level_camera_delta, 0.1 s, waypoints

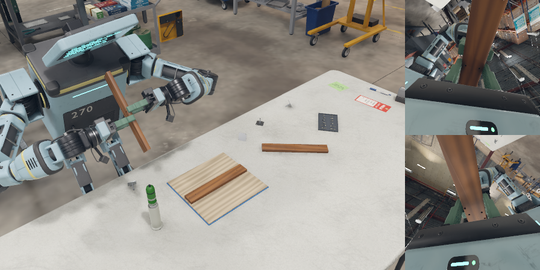R -283 720 1050, 79 0 62, -43 71 56, 46. L -285 697 1076, -79 1 -62, 43 -71 -56, 46. Base. Camera 1122, -3 60 80, 100 4 0

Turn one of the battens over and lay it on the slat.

R499500500500500500524 L500500501500500501490
